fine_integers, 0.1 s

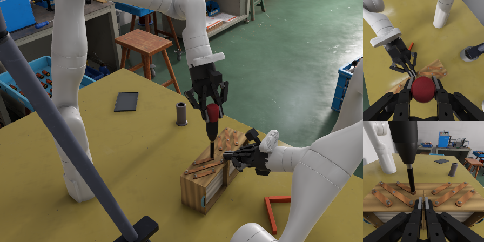R 388 -31 144, -13 92 -37, 99 14 0, 4. L 356 21 305, -21 -46 -86, -91 40 0, 35. Camera -348 -544 945, 57 56 -60, 68 -73 -4
38829,-3134,14358,-13548,-15611,-9254,375,35601,2077,30497,14586,-22380,3880,3536

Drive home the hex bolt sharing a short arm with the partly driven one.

38734,-3205,13866,-13615,-15702,-9180,701,35598,2074,30499,14598,-22418,3881,2055
